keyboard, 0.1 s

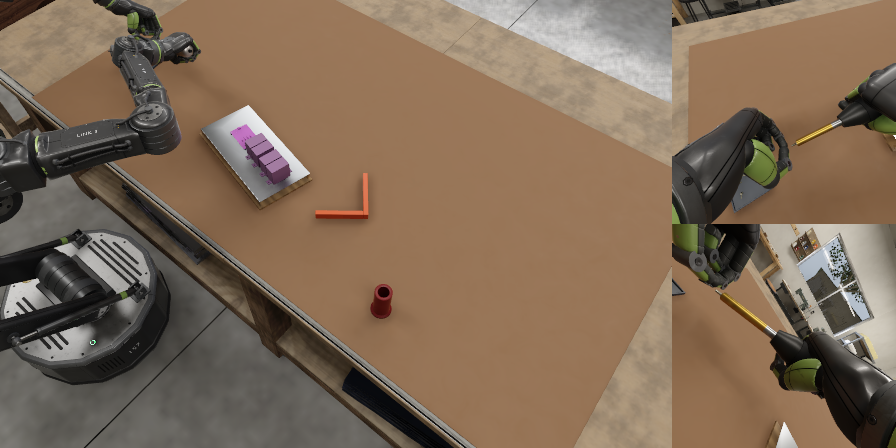R -397 980 1170, 44 88 18, 37 -36 86, 0, tips 36 63 103, 20 35 72, 5 34 72, -9 30 68, -20 29 66. L -533 981 1248, 21 84 -50, -66 -25 -70, 0, tips 17 -41 107, 19 -51 108, 7 -44 68, -10 -41 60, -22 -40 55. Base. Camera 1863, 0 84 54, 100 0 0

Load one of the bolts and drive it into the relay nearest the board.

R> d2 r1 s2 L> a2 f1 w2 q1 thumb 1 -3 -2 index 1 3 -2 middle 0 0 -1 little -1 0 -1
